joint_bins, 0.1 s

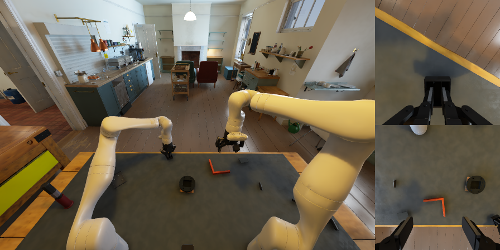R joints -25 17 -54 92 14 78 150, 426 -226 319, 0 0 -100, 0 100 0, 85. L joints -7 65 -57 71 54 71 101, 623 156 63, 0 1 -100, 49 -87 -1, 14. Camera -72 0 843, 82 0 -58, 0 -100 0

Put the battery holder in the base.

128 128 128 128 128 128 128 255 132 123 130 131 123 130 111 0
